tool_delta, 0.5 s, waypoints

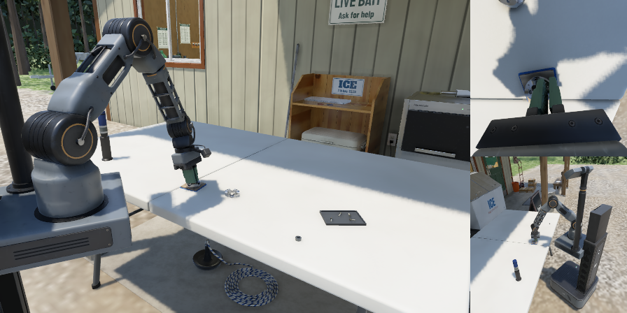R -151 436 1036, 20 98 -10, -46 0 -89, 7. Base. Camera 475, 0 32 95, 100 0 0

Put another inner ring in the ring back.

R499499506500500500497 B500500500
